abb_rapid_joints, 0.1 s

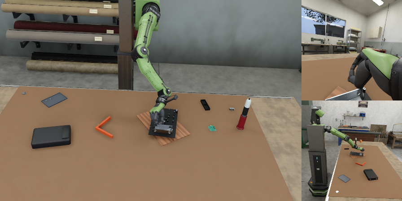R joints -36 65 65 -67 162, 140 -815 866, 12 -67 -73, -64 -62 46, 0, tips 18 39 106, 19 52 108, 7 45 63, -10 44 55. Torso joints 735. Base. Camera 52 -2021 1953, 2 80 -60, 100 1 4
MoveAbsJ [-35.9,65.4,64.5,-67.4,161.5], vmax, fine, tool0;
g_MoveTo 0.0;
Set_thumb [17.9,39.1,106.3];
Set_index [19.1,51.5,107.9];
Set_middle [6.7,44.9,62.8];
Set_ring [-10.0,43.6,55.2];
Set_torso [735.0];
Set_base [0.0,0.0,0.0];

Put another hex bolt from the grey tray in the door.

MoveAbsJ [-39.8,66.6,58.2,-50.3,163.3], vmax, fine, tool0;
Set_thumb [18.1,43.9,104.3];
Set_index [20.1,45.5,103.5];
Set_middle [6.7,44.5,63.3];
Set_ring [-9.9,43.7,55.2];
Set_base [0.1,0.0,0.0];
